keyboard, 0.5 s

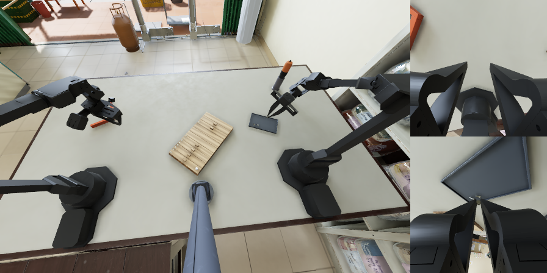R 334 589 467, -52 83 -20, 61 19 -77, 6. L -385 502 360, 0 100 1, 92 1 -40, 34. Head -6 60. Camera 652, 0 87 50, 100 0 0

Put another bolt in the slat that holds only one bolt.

R> a94 r2 w2 i20 q41 j4 x5 L> x1
